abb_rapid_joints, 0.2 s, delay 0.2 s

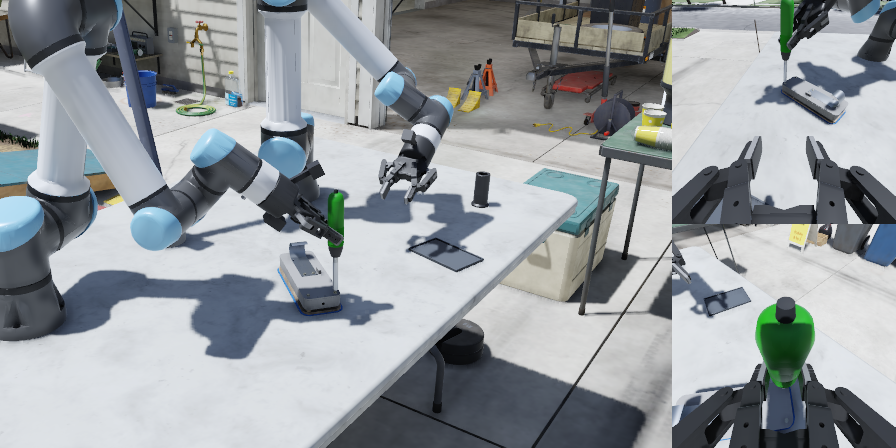R joints 20 13 135 197 71 -17, 498 -37 170, 57 54 -62, 70 -71 2, 31. L joints -29 -1 134 99 35 50, 472 270 151, 12 -87 -47, -99 -13 0, 50. Camera 1243 -1134 758, -51 76 -40, 83 56 2
T_ROB_R: MoveAbsJ [19.7,13.3,135.0,197.3,70.8,-16.6], vmax, fine, tool0;
T_ROB_R: g_MoveTo 31.2;
T_ROB_L: MoveAbsJ [-29.2,-0.5,133.7,99.2,34.9,50.4], vmax, fine, tool0;
T_ROB_L: g_MoveTo 50.0;

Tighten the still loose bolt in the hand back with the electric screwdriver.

T_ROB_R: MoveAbsJ [19.7,12.6,134.9,196.7,70.8,-16.5], vmax, fine, tool0;
T_ROB_R: g_MoveTo 21.7;
T_ROB_L: MoveAbsJ [-29.1,-0.6,133.7,99.2,35.0,50.5], vmax, fine, tool0;
T_ROB_L: g_MoveTo 50.6;
